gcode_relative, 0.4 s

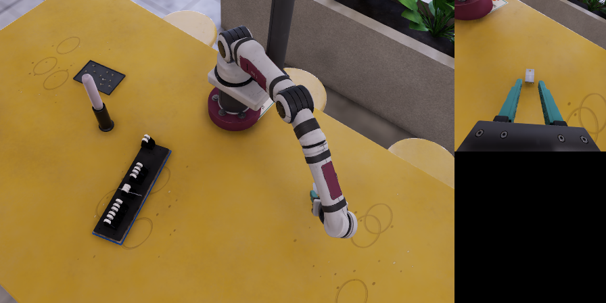R 109 385 804, -54 -37 -76, -57 82 1, 35. Camera 673 495 1875, -41 -32 -85, -62 79 0

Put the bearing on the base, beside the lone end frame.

G91 G1 X-3.1 Y-2.7 Z-13.2 A-0.1 B-0.7 C0.5 S34.8
